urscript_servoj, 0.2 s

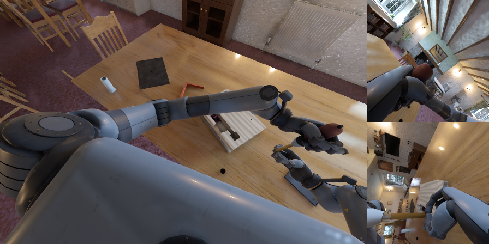R joints -36 49 11 112 136 -55 24, 366 -275 145, 5 98 17, 85 5 -52, 0, tips 17 39 107, 24 50 109, 6 44 68, -13 42 60. L joints 47 5 -52 92 115 -47 27, 308 -307 324, -90 -43 1, -43 90 0, 0, tips 38 -58 105, 24 -37 71, 6 -36 70, -12 -32 65. Torso joints 672. Base. Head 21 62. Camera 110 22 648, 44 17 -88, 36 -93 0
servoj([-0.6206, 0.8607, 0.1858, 1.9532, 2.3791, -0.9626, 0.4198]) # right
rq_move(255) # right
set_thumb([0.017, 0.039, 0.107]) # right
set_index([0.024, 0.050, 0.109]) # right
set_middle([0.006, 0.044, 0.068]) # right
set_ring([-0.013, 0.042, 0.060]) # right
servoj([0.8164, 0.0871, -0.9129, 1.6101, 2.0048, -0.8260, 0.4662]) # left
rq_move(255) # left
set_thumb([0.038, -0.058, 0.105]) # left
set_index([0.024, -0.037, 0.071]) # left
set_middle([0.006, -0.036, 0.070]) # left
set_ring([-0.012, -0.032, 0.065]) # left
set_torso([0.672])
set_base([0.000, 0.000, 0.0000])
set_head([0.3657, 1.0858])

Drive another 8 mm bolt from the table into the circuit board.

servoj([-0.6561, 0.9219, 0.2041, 2.0169, 2.3236, -0.8921, 0.4536]) # right
set_thumb([0.018, 0.043, 0.105]) # right
set_index([0.024, 0.047, 0.107]) # right
servoj([0.8137, 0.0831, -0.9100, 1.6072, 2.0082, -0.8304, 0.4562]) # left
set_thumb([0.037, -0.062, 0.103]) # left
set_index([0.024, -0.045, 0.057]) # left
set_middle([0.007, -0.043, 0.058]) # left
set_ring([-0.012, -0.042, 0.056]) # left
set_base([0.000, 0.000, -0.0003])
